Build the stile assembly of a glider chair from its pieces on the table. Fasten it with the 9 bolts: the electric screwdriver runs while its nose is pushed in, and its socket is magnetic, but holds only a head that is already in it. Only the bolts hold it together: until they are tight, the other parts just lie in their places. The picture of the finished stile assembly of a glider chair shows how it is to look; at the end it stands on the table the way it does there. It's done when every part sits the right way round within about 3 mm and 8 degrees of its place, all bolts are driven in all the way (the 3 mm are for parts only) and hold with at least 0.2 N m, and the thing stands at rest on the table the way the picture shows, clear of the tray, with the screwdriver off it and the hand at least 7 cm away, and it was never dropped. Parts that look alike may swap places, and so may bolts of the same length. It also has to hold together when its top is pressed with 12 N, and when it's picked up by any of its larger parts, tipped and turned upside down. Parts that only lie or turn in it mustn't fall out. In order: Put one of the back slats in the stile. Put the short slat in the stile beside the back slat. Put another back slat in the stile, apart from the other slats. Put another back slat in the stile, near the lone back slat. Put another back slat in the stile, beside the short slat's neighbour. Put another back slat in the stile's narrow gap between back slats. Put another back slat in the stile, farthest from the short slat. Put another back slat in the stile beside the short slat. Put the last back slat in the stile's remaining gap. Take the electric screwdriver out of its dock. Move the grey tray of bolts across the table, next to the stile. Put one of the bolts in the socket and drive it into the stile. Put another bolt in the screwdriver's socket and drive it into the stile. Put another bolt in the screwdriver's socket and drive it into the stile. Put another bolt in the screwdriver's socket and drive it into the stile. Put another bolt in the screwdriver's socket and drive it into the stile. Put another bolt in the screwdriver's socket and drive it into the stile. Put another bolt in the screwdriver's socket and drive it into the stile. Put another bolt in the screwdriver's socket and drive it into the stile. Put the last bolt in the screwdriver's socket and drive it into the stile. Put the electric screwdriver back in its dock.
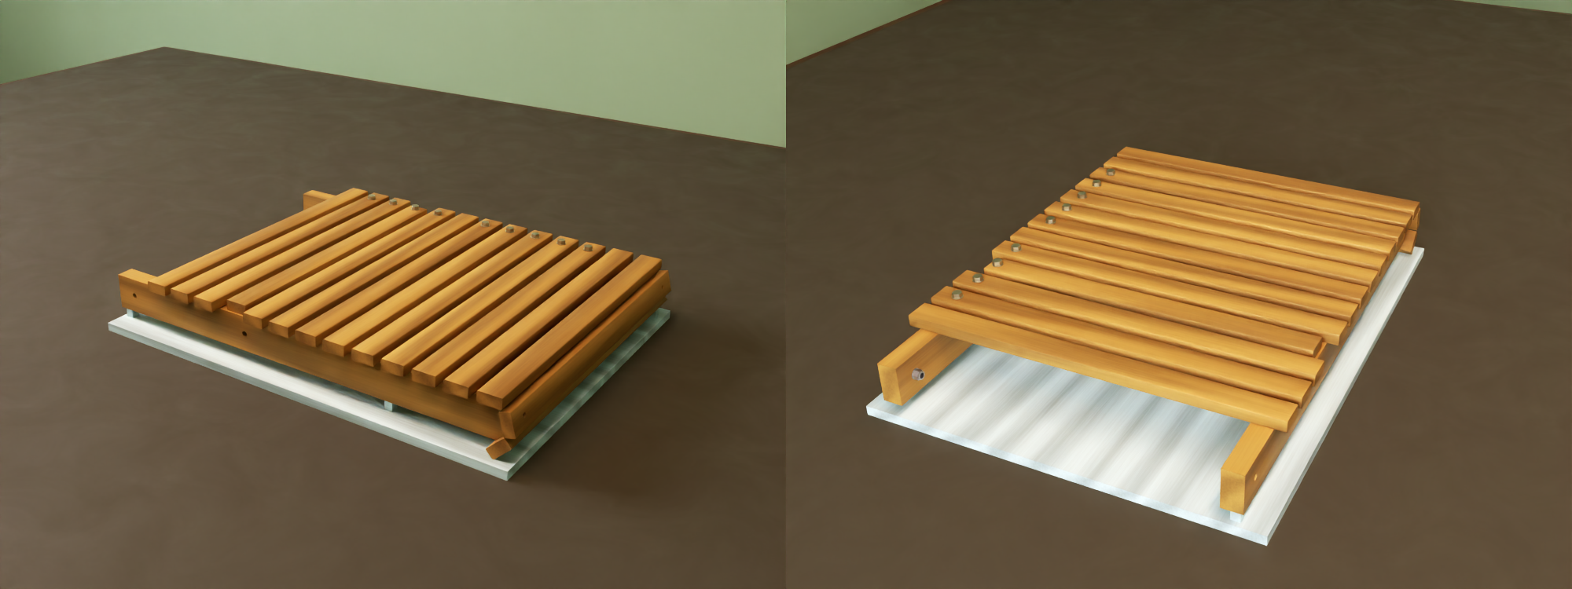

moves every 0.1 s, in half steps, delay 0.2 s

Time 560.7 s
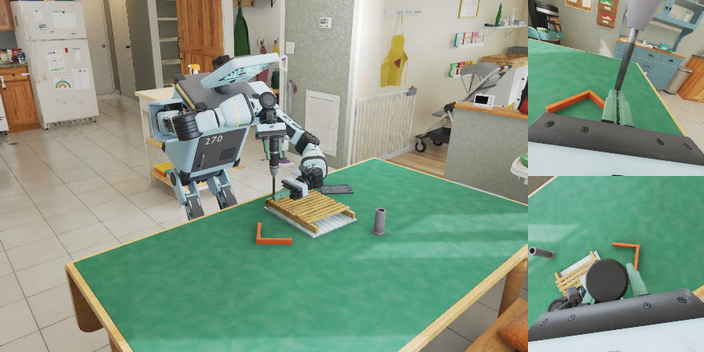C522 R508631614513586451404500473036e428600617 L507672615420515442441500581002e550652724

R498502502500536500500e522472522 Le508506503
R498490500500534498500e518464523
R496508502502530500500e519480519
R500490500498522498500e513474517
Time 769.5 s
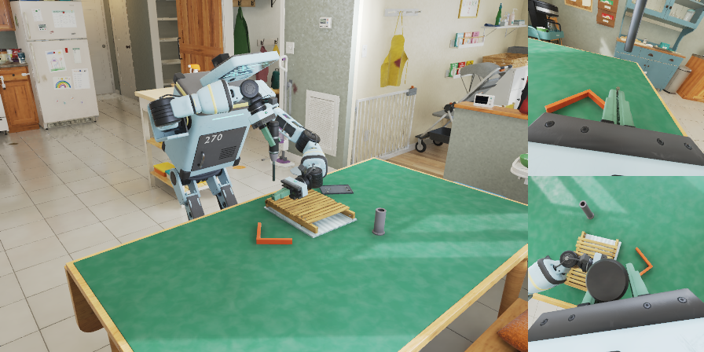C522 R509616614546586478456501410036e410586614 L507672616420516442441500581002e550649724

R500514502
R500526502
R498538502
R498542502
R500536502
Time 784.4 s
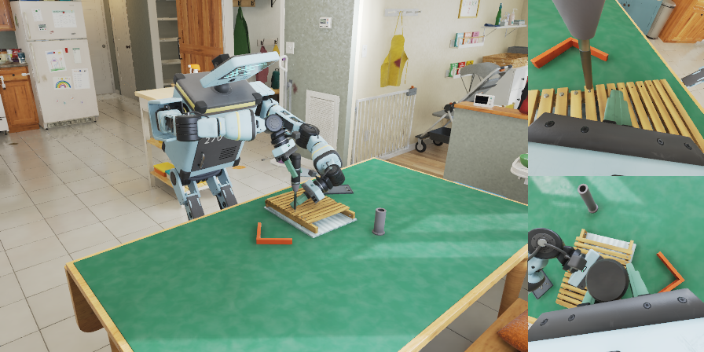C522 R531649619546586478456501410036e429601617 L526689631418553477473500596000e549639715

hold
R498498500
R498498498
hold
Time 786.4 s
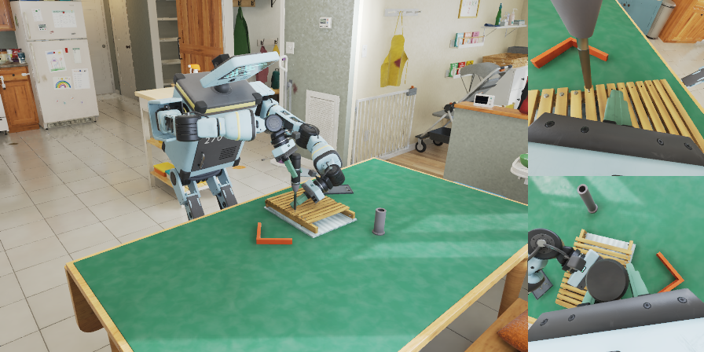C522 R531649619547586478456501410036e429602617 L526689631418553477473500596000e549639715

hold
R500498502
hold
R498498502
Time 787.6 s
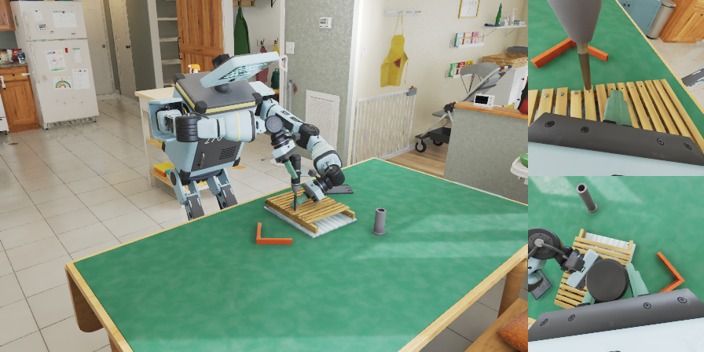C522 R531650619546586478456501410036e429602617 L526689631418553477473500596000e549639715

R498498502
R498500500
R498500496
R500500498
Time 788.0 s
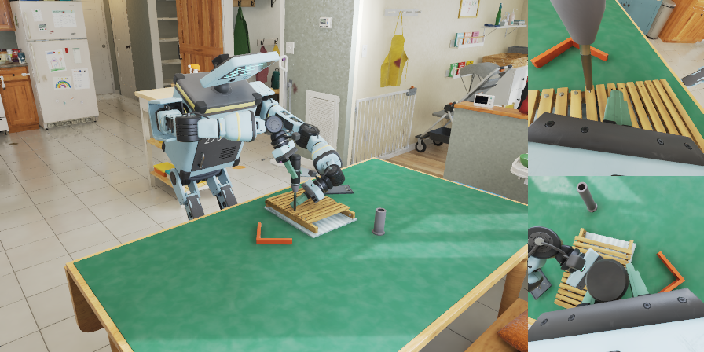C522 R531650619546586478456501410036e430602617 L526689631418553477473500596000e549639715

hold
hold
R500500500
hold
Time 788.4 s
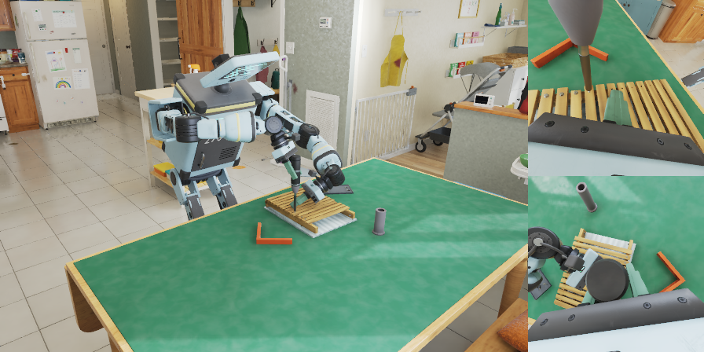C522 R531651619546586478456501410036e429602617 L526689631418553477473500596000e549639715

R500500500
R500500500
hold
hold
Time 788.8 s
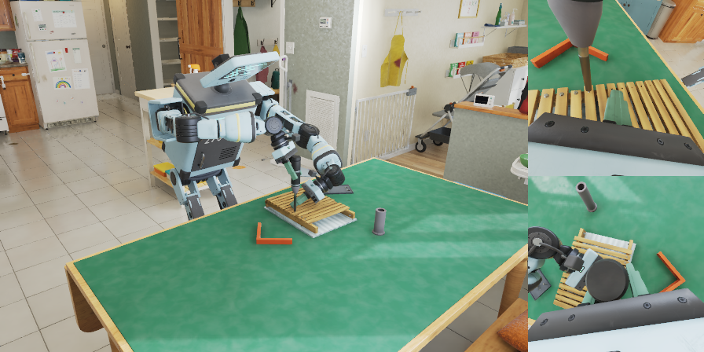C522 R531651619546586478456501410036e429603617 L526689631418553477473500596000e549639715

R500498502
hold
hold
R500498500
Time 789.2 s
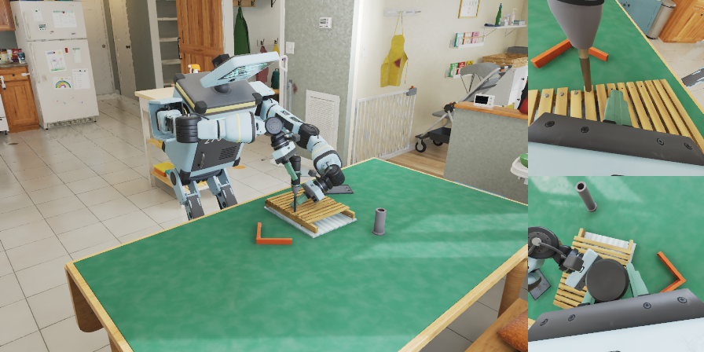C522 R531652619546586478456501410036e429603617 L526689631418553477473500596000e549639715

hold
hold
hold
hold
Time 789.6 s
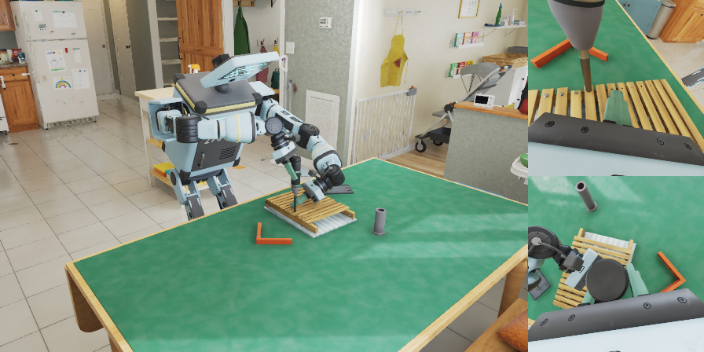C522 R531652619546586478456501410036e429603617 L526689631418553477473500596000e549639715

hold
hold
R500500500
R500500498
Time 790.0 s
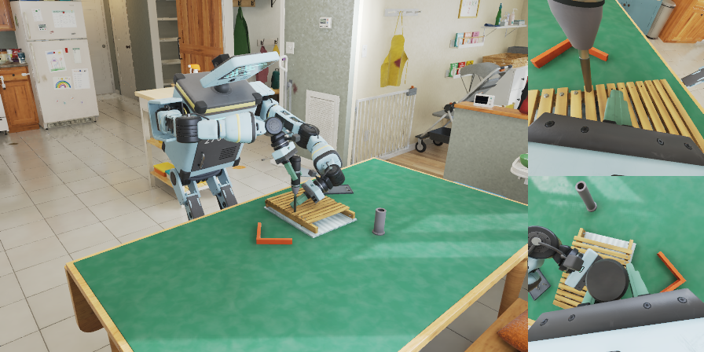C522 R531652619546586478456501410036e429603617 L526689631418553477473500596000e549639715

hold
R500498498
hold
R500498500
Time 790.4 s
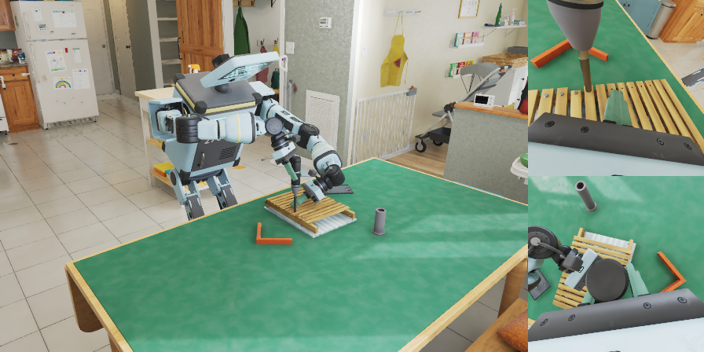C522 R531652618546586479456501410036e429603617 L526689631418553477473500596000e549639715

R500500502
R498500504
R498500506
hold
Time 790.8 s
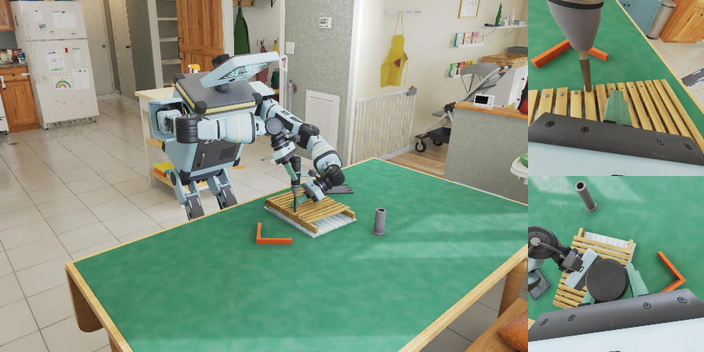C522 R531652619546586478456501410036e429603617 L526689631418553477473500596000e549639715

R498498504
hold
R500500500
hold
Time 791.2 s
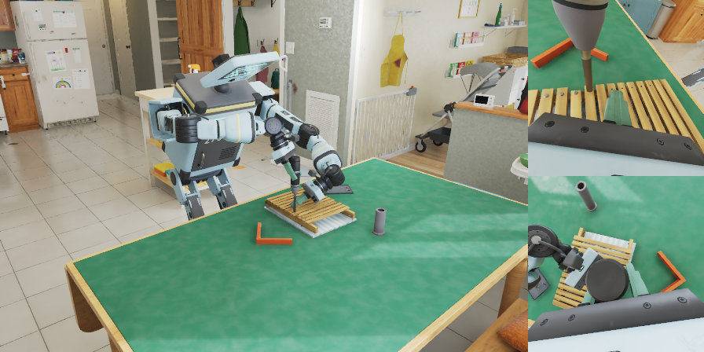C522 R530652619547585478456501410036e429603616 L526689631418553477473500596000e549639715

hold
hold
hold
hold
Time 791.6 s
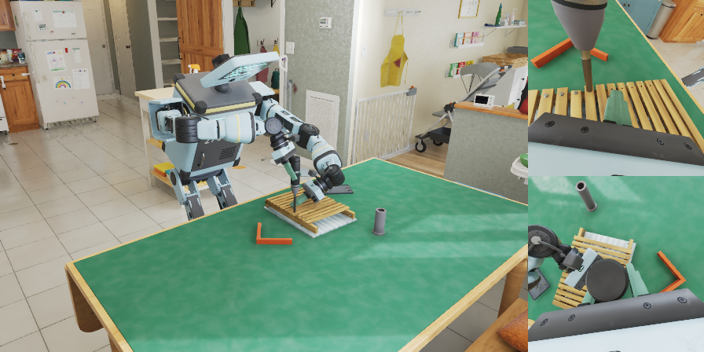C522 R530652619547586478456501410036e429603616 L526689631418553477473500596000e549639715

Re502554496
hold
hold
R500500500
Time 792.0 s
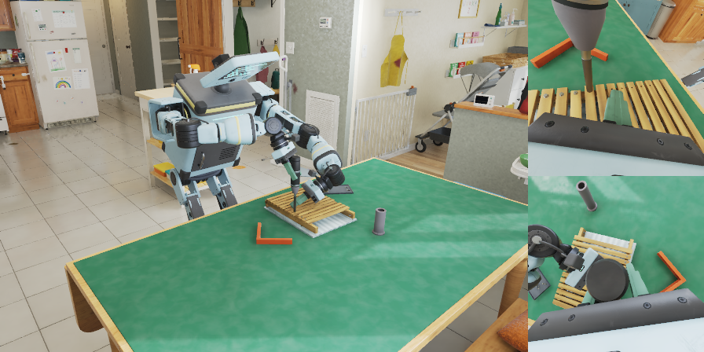C522 R530652619547586478456501410036e429607616 L526689632418553477473500596000e549639715

hold
hold
hold
hold
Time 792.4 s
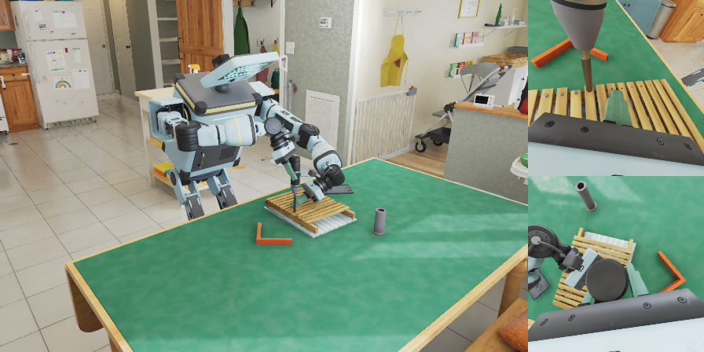C522 R530652619547586478456501410036e429610616 L526689631418553477473500596000e549639715

hold
hold
hold
hold
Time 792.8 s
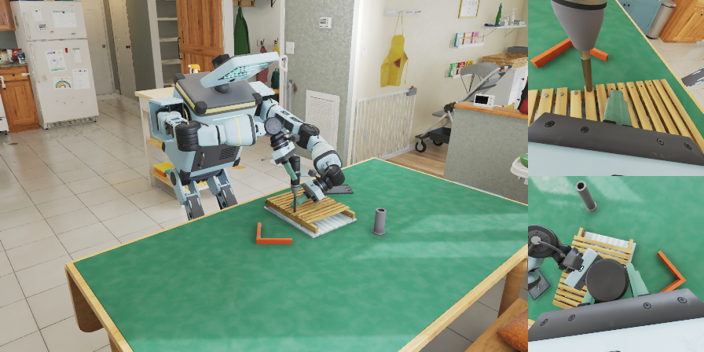C522 R530652619547586478456501410036e429610616 L526689631418553477473500596000e549639715

hold
hold
R500504500
R500508498
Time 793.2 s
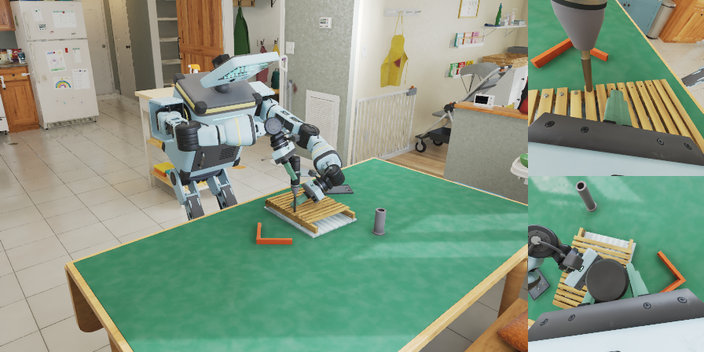C522 R530652619547586478456501410036e429610616 L526689631418553477473500596000e549639715

R500512498
R500512500
hold
R500512500
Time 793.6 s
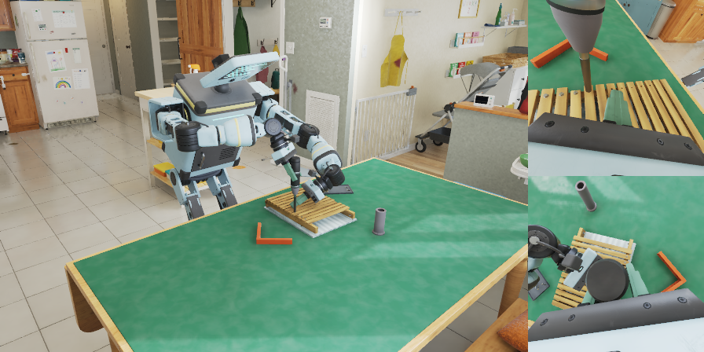C522 R530653619547585478456501410036e429610616 L526689632418553477473500596000e549639715

R500512500
R500514500
hold
R502514500
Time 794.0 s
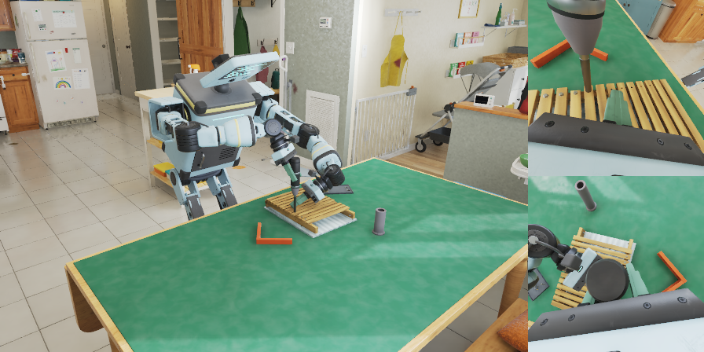C522 R530653619547585478456501410036e429610616 L526689632418553477473500596000e549639715

R502516498
hold
hold
hold
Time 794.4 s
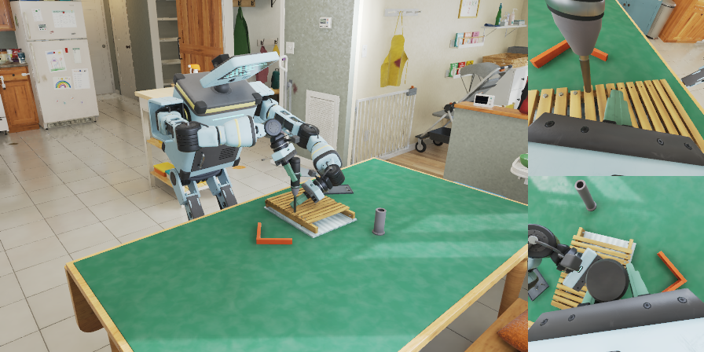C522 R530653619547586478456501410036e429610616 L526689632418553477473500596000e549639715

R500516500
hold
hold
hold
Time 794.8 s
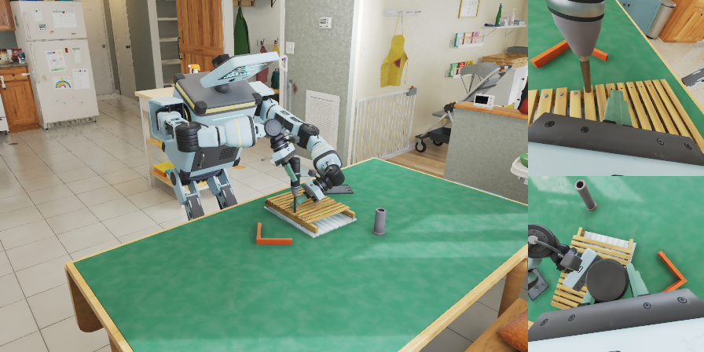C522 R530653619547585477456501410036e429610616 L526689632418553477473500596000e549639715

hold
hold
R500516498
hold
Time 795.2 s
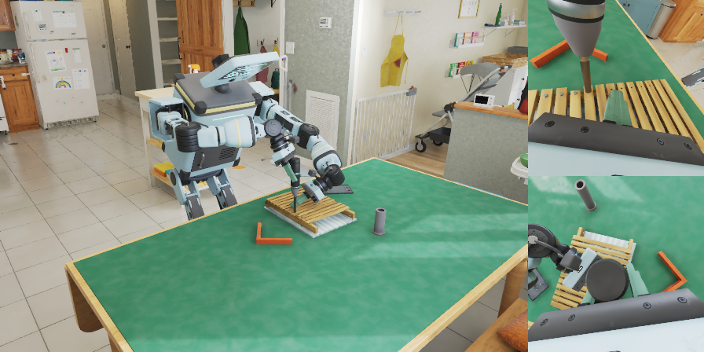C522 R530653619547585478456501410036e429611616 L526689632418553477473500596000e549639715

hold
R502516500
hold
hold
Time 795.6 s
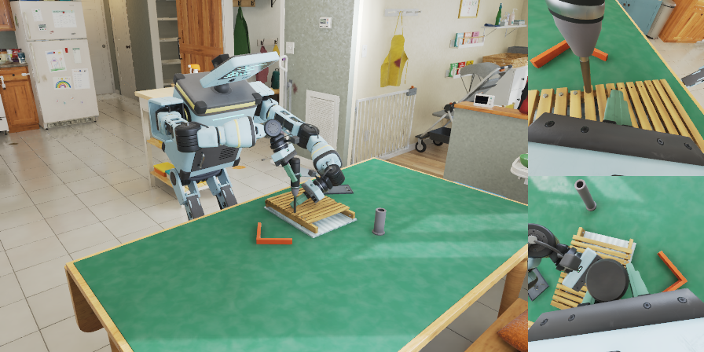C522 R530654619547585478456501410036e429611616 L526689632418553477473500596000e549639715

R500516498
hold
hold
R500516500
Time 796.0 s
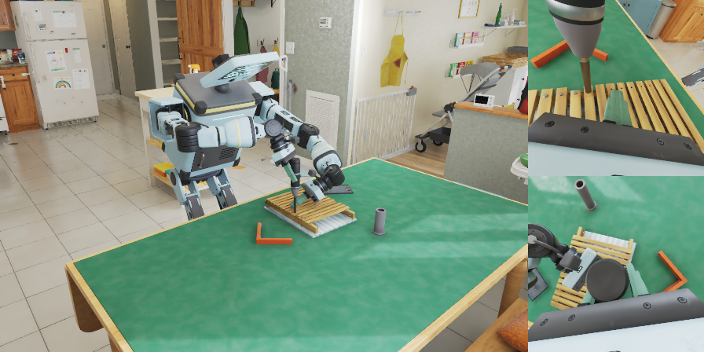C522 R530654619547585478456501410036e429611616 L526689632418553477473500596000e549639715

hold
hold
hold
R502518500
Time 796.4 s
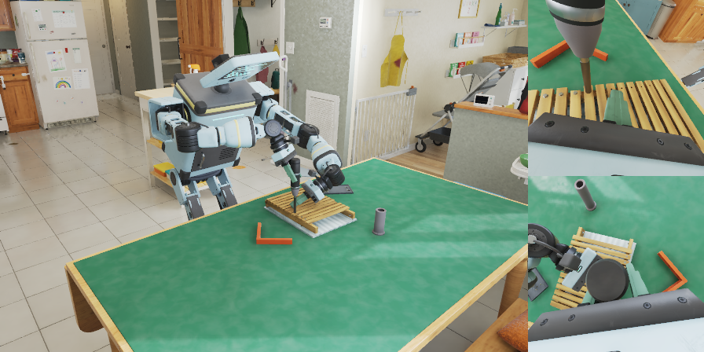C522 R530654619547585478456501410036e429611616 L526689632418553477473500596000e549639715

hold
R500516500
R500516498
hold
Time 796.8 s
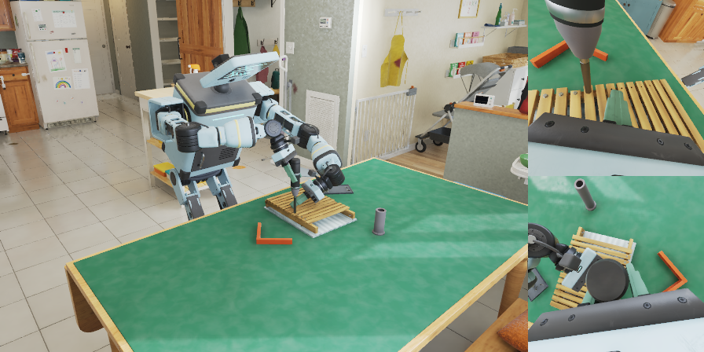C522 R530654619547585477456500410036e429611616 L526689632418553477473500596000e549639715

hold
R500516500
hold
hold
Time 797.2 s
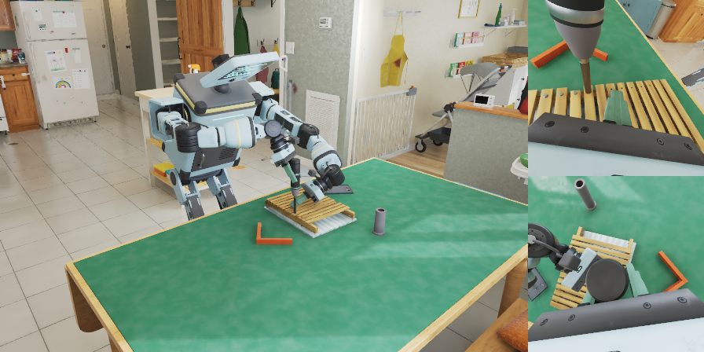C522 R530654619547585478457501410036e429611616 L526689632418553477473500596000e549639715

R500518500
hold
hold
hold
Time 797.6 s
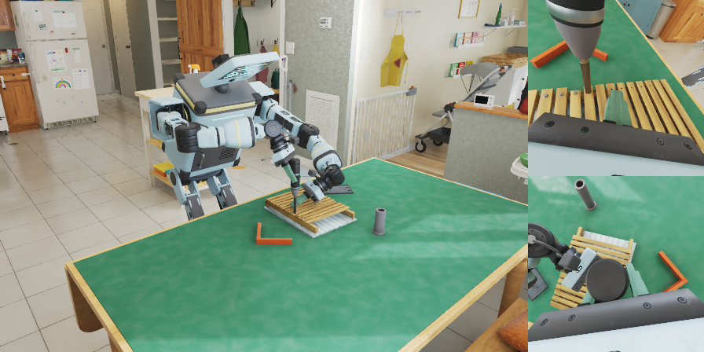C522 R530654619547585478456501410036e429611616 L526689632418553477473500596000e549639715

hold
hold
Re504524502
hold
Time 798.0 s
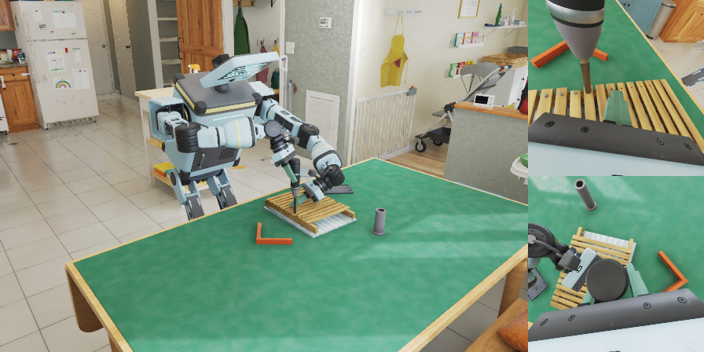C522 R530654619547585478456501410036e429611616 L526689632418553477473500596000e549639715

hold
hold
hold
hold
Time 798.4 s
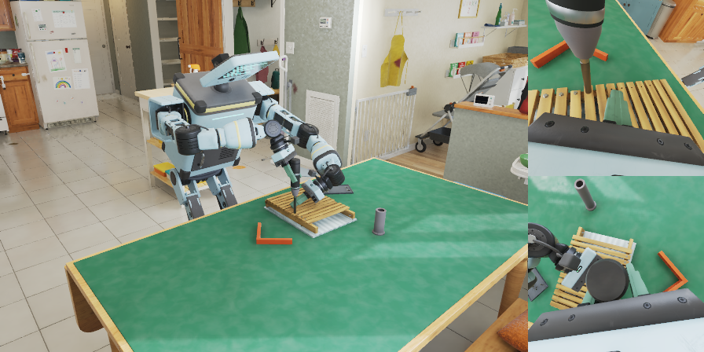C522 R530654619547585477456501410036e429613616 L526689632418553477473500596000e548639715

hold
hold
hold
hold
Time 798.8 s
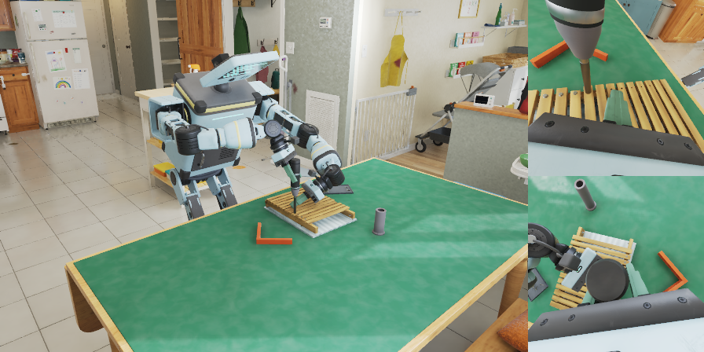C522 R530654619547585477456501410036e429613616 L526689632418553477473500596000e548639715

hold
hold
hold
hold
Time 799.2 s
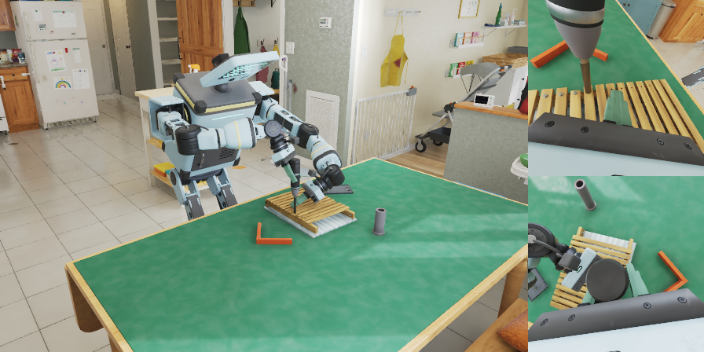C522 R530654619547585477456501410036e429613616 L526689632418553477473500596000e548639715

hold
hold
hold
hold
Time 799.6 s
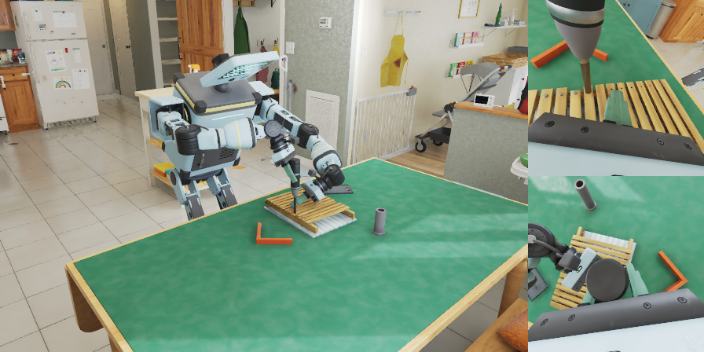C522 R530654619547585477456501410036e429613616 L526689632418553477473500596000e548639715

hold
hold
hold
hold
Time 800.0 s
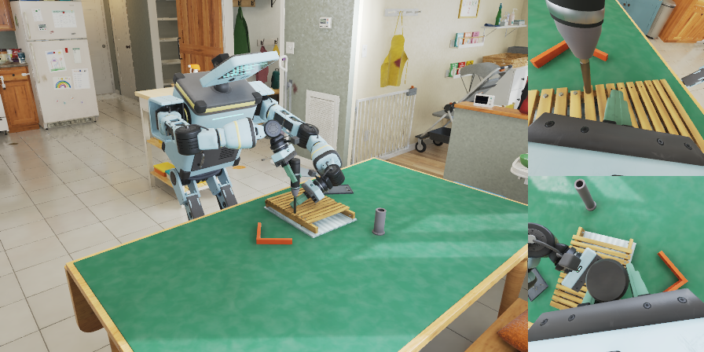C522 R530654619547585477456501410036e429613616 L526689632418553477473500596000e548639715

hold
hold
hold
hold
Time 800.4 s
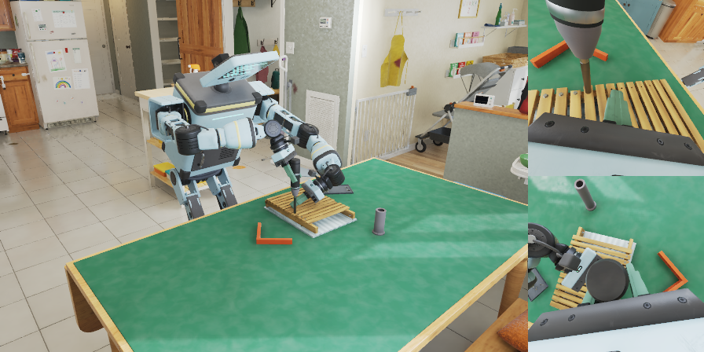C522 R530654619547585477456501410036e429613616 L526689632418553477473500596000e548639715

hold
hold
hold
hold
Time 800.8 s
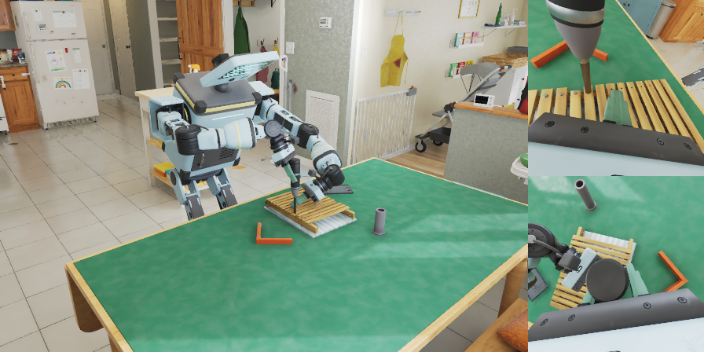C522 R530654619547585477456501410036e429613616 L526689632418553477473500596000e548639715

hold
hold
hold
hold
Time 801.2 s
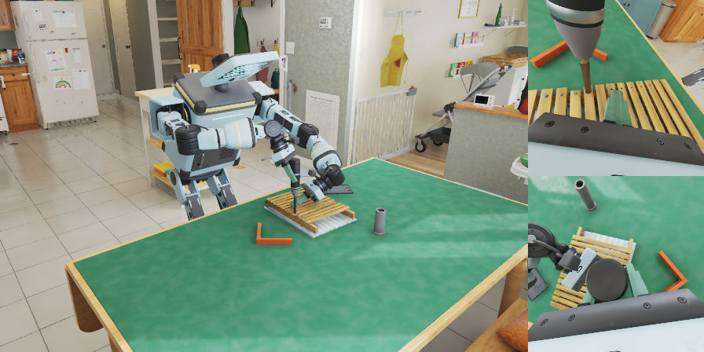C522 R530654619547585477456501410036e429613616 L526689632418553477473500596000e548639715

hold
hold
hold
R502516500
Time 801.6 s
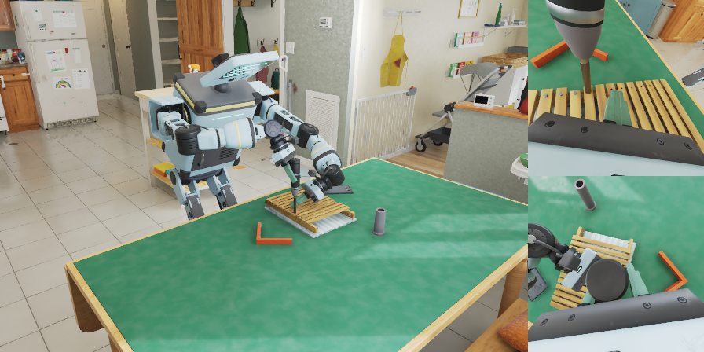C522 R530654619547585477456501410036e429613616 L526689632418553477473500596000e548639715

R502512500
R500508500
R500500500
R500490500
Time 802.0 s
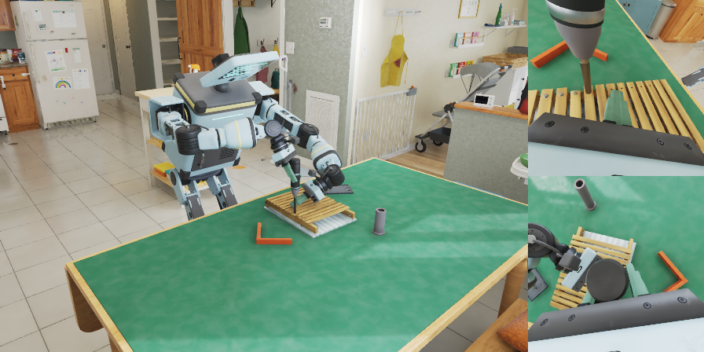C522 R530654619547585478456501410036e429613616 L526689632418553477473500596000e548639715

R500482500
R500466502
R500446502
R500442500 L502494502
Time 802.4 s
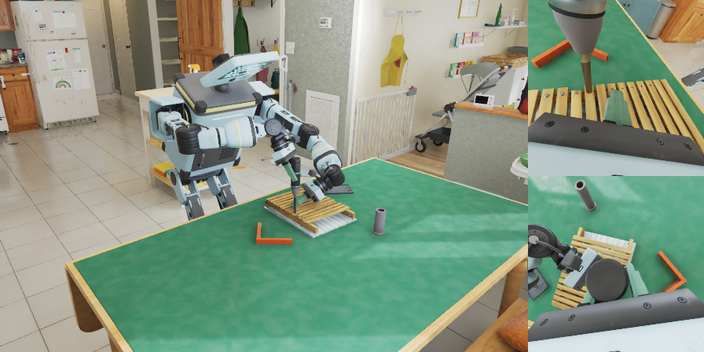C522 R531650619546586478456501410036e430611616 L526689631418553477473500596000e548639715

R500444496 L508486503
R500456498 L518470505502498500500
R500472500 L525458510506496498514
R500486500 L534450523518490497512
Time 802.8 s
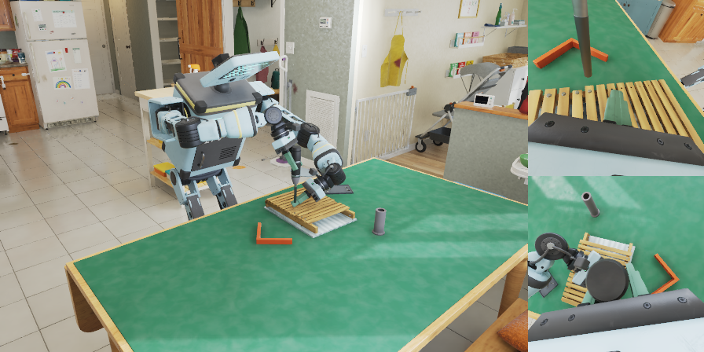C522 R531640619546586478456501410036e430606617 L527687632418553477473500596000e549638715

L539448537532480494528e553448546
L546450554547466491500
R500498502 L549452568559456488532
L553460574565446487500
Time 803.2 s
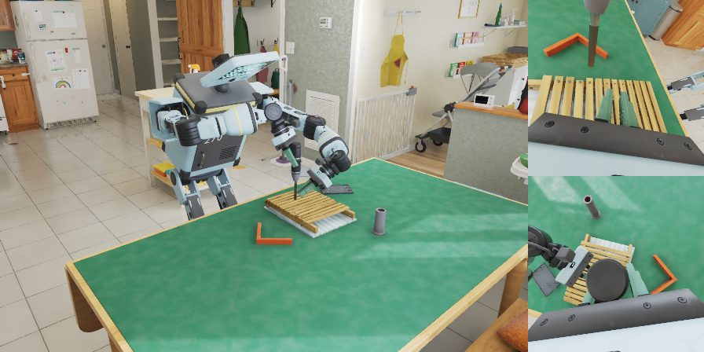C522 R531638618546586478456501410036e430605617 L536675639424562478458480588027e561627726

L552468578565440485508
L554478578563436485500
L555488576559434484500e520434560
L555500576555430482500
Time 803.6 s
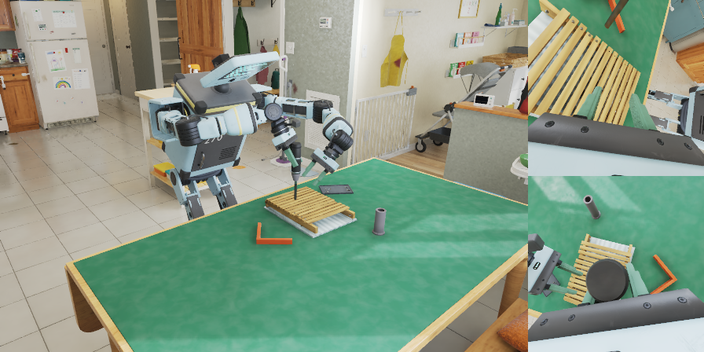C522 R531638619547586478456501410036e431605617 L547667656441578482424454546050e570611741

L552508578551428482500
L552518578546426479500
L553524576540426479500
L553538572536426479500
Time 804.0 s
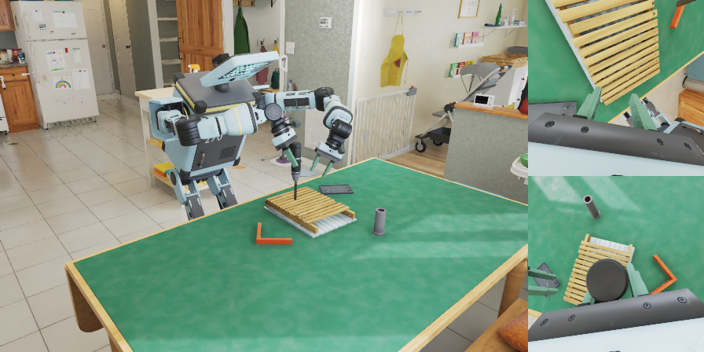C522 R531638619546586478456501410036e430605617 L559669673461591487410459482050e572600754

L553550570532426478500
L553558570526424476500e505510542
Re500498500 L553562572522426476500e508530549
L547562566518434477500e507538543
